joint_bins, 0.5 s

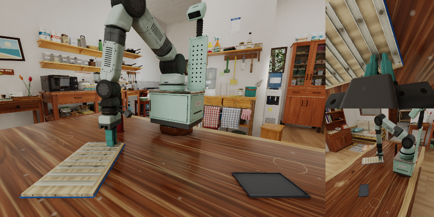R joints 0 54 -12 121 60 11 -1, 377 -99 28, 0 0 -100, -91 -41 0, 12. Camera 739 405 270, -82 -55 -16, -56 83 1

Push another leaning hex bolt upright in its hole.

130 127 130 130 129 126 127 32
